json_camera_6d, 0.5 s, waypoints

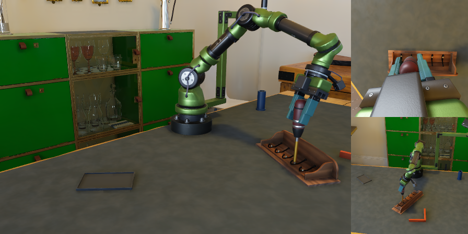R 353 3 967, -35 93 12, -40 -27 88, 39. Camera 443, 0 -96 -29
{"arm": {"position": [0.353, 0.003, 0.967], "rotation": [-0.845, -0.261, -0.467, -0.402, -0.266, 0.876], "gripper": 0.039}}

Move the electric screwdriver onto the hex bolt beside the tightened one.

{"arm": {"position": [0.353, 0.006, 0.968], "rotation": [-0.845, -0.262, -0.466, -0.401, -0.265, 0.877], "gripper": 0.000}}
